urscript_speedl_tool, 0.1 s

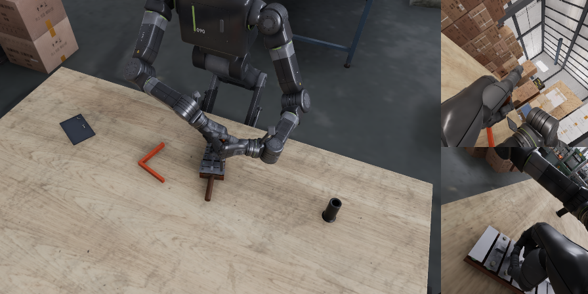R -6 1037 869, 1 100 0, 99 -1 -13, 0, tips 17 39 105, 20 50 106, 6 44 65, -10 43 57, -22 41 52. L -30 863 781, -77 -17 61, 60 11 79, 0, tips 69 -93 79, 22 -33 69, 5 -29 61, -12 -28 58, -29 -50 72. Base. Camera 1083, 1 77 64, 100 -1 0

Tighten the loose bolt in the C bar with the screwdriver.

speedl(in_tool([0.000, 0.000, 0.000, 0.00, 0.00, 0.00]), a=5) # right
rq_move(255) # right
set_thumb([0.000, 0.000, 0.000]) # right
set_index([0.000, 0.000, 0.000]) # right
set_middle([0.000, 0.000, 0.000]) # right
set_ring([0.000, 0.000, 0.000]) # right
set_little([0.000, 0.000, 0.000]) # right
speedl(in_tool([-0.016, 0.008, 0.003, 0.00, 0.00, 0.00]), a=5) # left
rq_move(255) # left
set_thumb([0.000, 0.000, 0.000]) # left
set_index([0.000, 0.000, 0.000]) # left
set_middle([0.000, 0.000, 0.000]) # left
set_ring([0.000, 0.000, 0.000]) # left
set_little([0.000, 0.000, 0.000]) # left
set_base([0.000, 0.000, 0.00])
